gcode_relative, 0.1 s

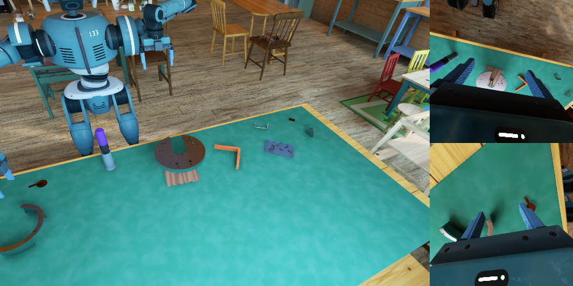R 529 -373 101, 0 0 -100, -96 28 1, 75. L 303 286 379, 0 0 -100, 0 100 0, 110. Base. Camera 1375 29 876, -66 35 -66, 43 90 6

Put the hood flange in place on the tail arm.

T1 G91 G1 X2.4 Y-3.9 Z-2.7 A0.1 B-0.2 C-1.6 S75.0
